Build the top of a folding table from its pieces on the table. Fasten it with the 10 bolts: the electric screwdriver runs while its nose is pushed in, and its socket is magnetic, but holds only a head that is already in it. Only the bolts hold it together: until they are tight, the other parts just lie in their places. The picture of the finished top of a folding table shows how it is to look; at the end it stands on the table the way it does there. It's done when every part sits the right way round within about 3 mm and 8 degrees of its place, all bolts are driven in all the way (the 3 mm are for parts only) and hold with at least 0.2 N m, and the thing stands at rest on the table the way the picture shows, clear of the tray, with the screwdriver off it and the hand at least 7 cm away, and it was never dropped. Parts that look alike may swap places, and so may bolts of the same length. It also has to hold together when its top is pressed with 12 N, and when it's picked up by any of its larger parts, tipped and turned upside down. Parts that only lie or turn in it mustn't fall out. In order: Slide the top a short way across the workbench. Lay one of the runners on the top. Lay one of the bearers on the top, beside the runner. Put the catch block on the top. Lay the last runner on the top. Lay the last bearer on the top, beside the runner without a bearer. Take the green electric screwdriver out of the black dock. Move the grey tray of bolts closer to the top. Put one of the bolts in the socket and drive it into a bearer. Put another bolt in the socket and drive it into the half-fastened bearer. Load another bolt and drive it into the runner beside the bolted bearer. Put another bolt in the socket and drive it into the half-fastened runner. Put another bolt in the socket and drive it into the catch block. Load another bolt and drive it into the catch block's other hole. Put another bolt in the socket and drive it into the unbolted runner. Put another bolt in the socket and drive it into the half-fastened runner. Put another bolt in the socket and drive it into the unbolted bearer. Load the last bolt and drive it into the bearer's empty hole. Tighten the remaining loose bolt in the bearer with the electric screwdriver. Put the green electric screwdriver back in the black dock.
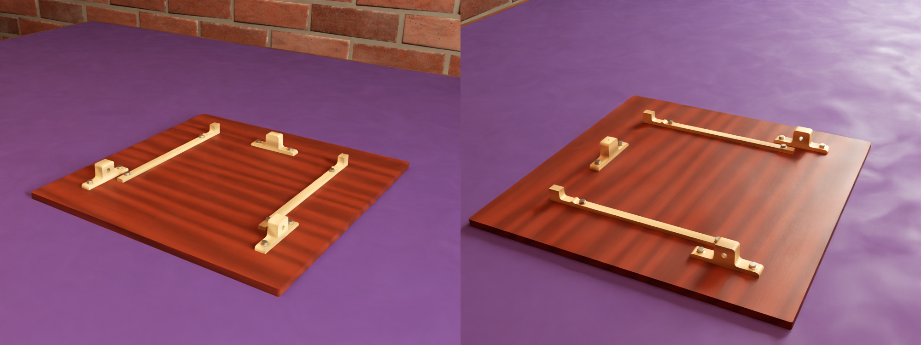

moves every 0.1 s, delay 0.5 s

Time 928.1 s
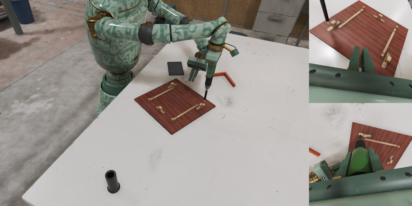C543 R565649460500600500455500410036e494604470 L550683494461553425411498545007e553649605

hold
hold
hold
hold
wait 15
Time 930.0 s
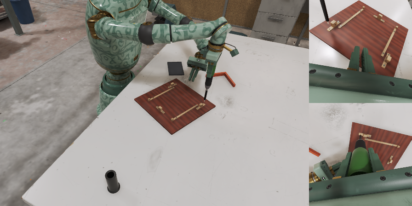C543 R565649460500600500455500410036e494604470 L550683494461553425411498545007e553649605

hold
hold
hold
hold
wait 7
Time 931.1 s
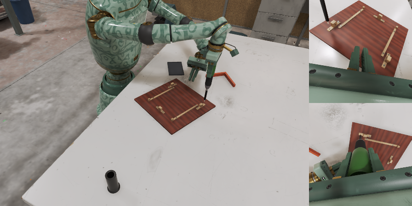C543 R565649461500600500455500410036e494604470 L550683494461553425411498545007e553649605

R499501501
R500505501
R500508500
R499508500
R499506500
R499504501
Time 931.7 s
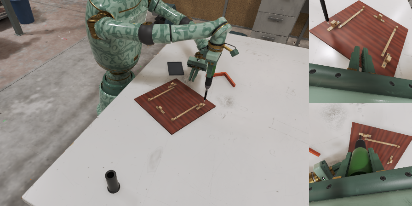C543 R565649461500600500455500410036e494604470 L550683494461553425411498545007e553649605

R499502501
R499500501
R499499501
R500499501
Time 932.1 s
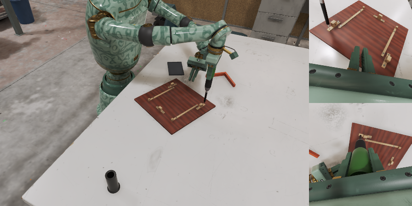C543 R565653460500600500455500411036e493606470 L550683494461553425411498545007e553649605

R500500500
hold
R499499500
hold
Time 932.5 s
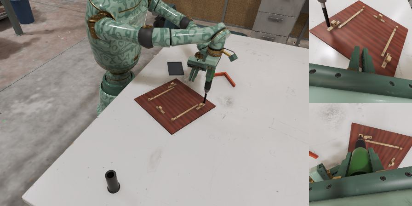C543 R565655460500600500455500411036e493607469 L550683494461553425411498545007e553649605

hold
hold
hold
hold
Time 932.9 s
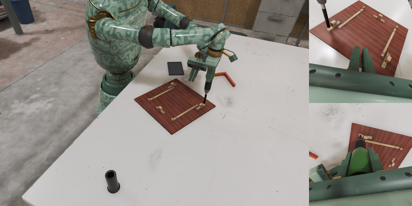C543 R565655460500600500455500410036e493607470 L550683494461553425411498545007e553649605

hold
hold
hold
hold
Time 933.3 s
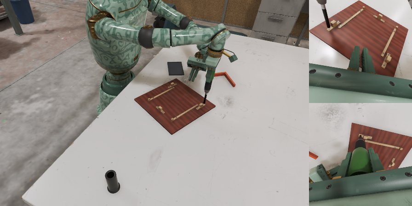C543 R565655460500600500455500410036e493607469 L550683494461553425411498545007e553649605

hold
hold
hold
hold
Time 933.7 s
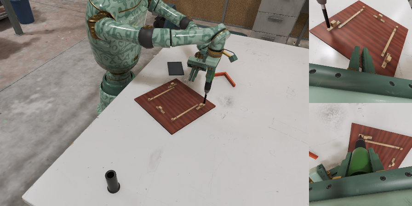C543 R565655460500600500455500410036e493607469 L550683494461553425411498545007e553649605

hold
hold
hold
hold
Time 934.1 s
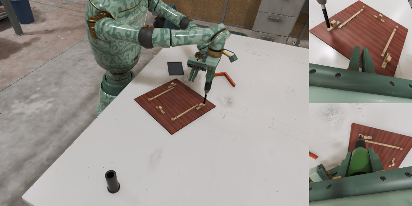C543 R565655460500600501455500410036e493607469 L550683494461553425411498545007e553649605

hold
hold
hold
hold
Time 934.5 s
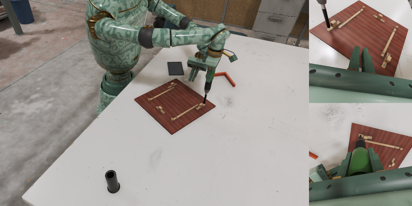C543 R565655460500600501455500410036e493607469 L550683494461553425411498545007e553649605

hold
hold
hold
hold
